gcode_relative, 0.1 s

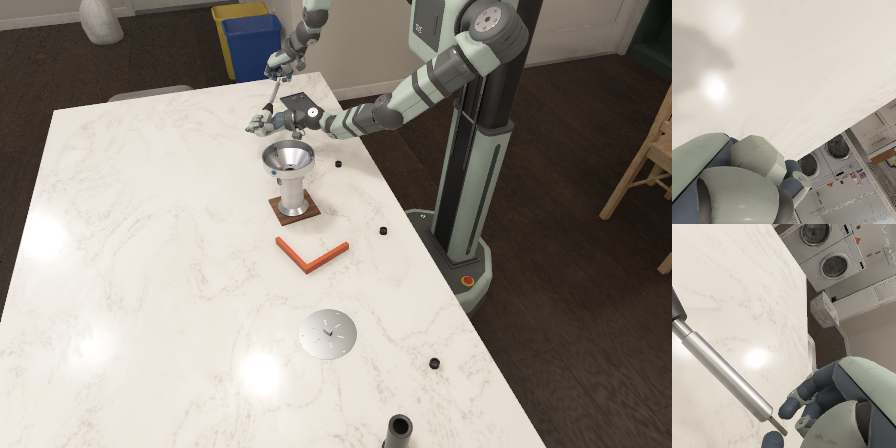R 466 -283 917, -6 -19 -98, 86 -51 5, 6, tips 15 26 90, 15 53 91, 5 37 62, -8 34 55. L 607 -141 887, 87 -11 48, -39 43 81, 0, tips 31 -53 86, 17 -31 65, 5 -27 61, -7 -24 57. Base. Camera 732 1052 1613, -23 -68 -70, -95 32 -1

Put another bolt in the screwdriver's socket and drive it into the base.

T1 G91 G1 X0.3 Y0.7 Z4.9
T2 G91 G1 X4.5 Y6.7 Z0.0
